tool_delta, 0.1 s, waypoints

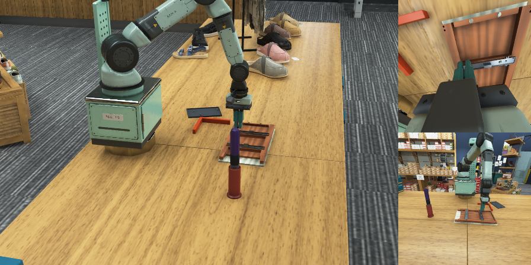R 145 847 1874, 0 100 -1, 97 0 -25, 6. Camera 901, -1 43 90, 100 1 0

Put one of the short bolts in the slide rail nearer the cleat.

R500500500500501501499
